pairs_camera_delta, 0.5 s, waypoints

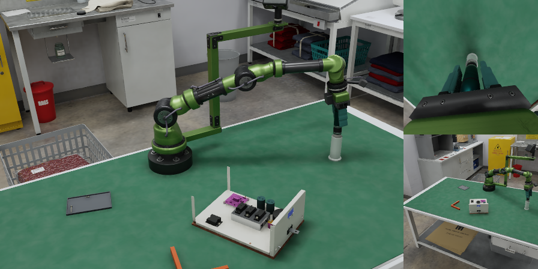R 507 -54 1676, 22 86 46, 10 45 -89, 44. Camera 905, -4 -89 -46

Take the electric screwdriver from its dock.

position x=-2 y=+1 z=+1 rotation rx=+0.0 ry=-0.1 rz=+0.1
